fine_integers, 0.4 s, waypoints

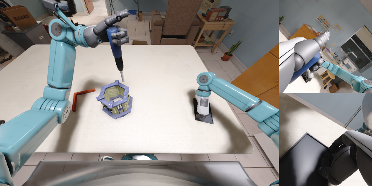R 377 -348 -2, -3 -16 -99, -97 26 -1, 0, tips 18 41 105, 19 54 107, 7 45 63. L 435 52 389, -77 -63 1, -63 77 3, 0, tips 66 -94 80, 22 -44 79, 5 -43 79. Base. Head 0 55. Camera 167 0 524, 57 0 -82, 0 -100 0
37733,-34754,-234,18393,-23897,1577,0,1809,4065,10517,1903,5368,10699,655,4469,6283,43540,5171,38919,5551,-14845,5142,0,6625,-9441,7984,2171,-4445,7927,481,-4323,7882,0,0,0,16,9615

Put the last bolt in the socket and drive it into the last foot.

37656,-34577,1695,17512,-24059,1622,0,1830,4337,10397,1950,5079,10580,651,4471,6273,42151,1169,42842,5569,-14909,5130,0,6435,-9557,7992,2191,-4447,7467,477,-4442,7427,0,-1,0,18,9613
